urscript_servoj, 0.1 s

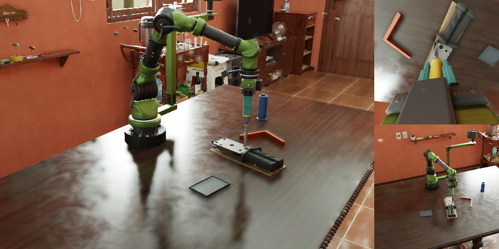R joints 24 24 51 98 -42 79 -15, 397 116 179, 1 0 -100, 43 -90 0, 31. Camera 1021 -1156 658, -54 76 -36, 82 58 1
servoj([0.4110, 0.4216, 0.8855, 1.7110, -0.7369, 1.3729, -0.2588])
rq_move(172)

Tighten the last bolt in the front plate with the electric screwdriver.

servoj([0.4090, 0.4151, 0.8856, 1.6967, -0.7386, 1.3930, -0.2698])
rq_move(199)
